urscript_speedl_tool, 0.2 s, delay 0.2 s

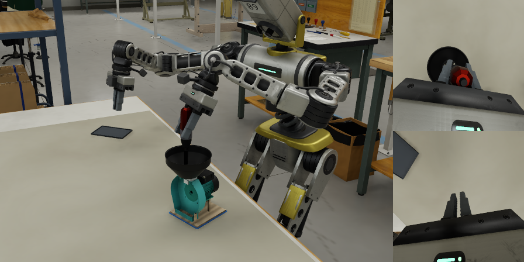R -286 532 1525, -15 98 -14, 67 0 -74, 9. L -35 459 1115, -43 87 -23, -46 1 89, 30. Base. Camera 724, 0 38 93, 100 -1 0

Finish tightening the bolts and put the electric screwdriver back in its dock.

speedl(in_tool([0.000, 0.000, 0.000, 0.00, 0.00, 0.00]), a=5) # right
rq_move(233) # right
speedl(in_tool([0.000, 0.000, 0.000, 0.00, 0.00, 0.00]), a=5) # left
rq_move(255) # left
set_base([0.000, 0.000, 0.00])
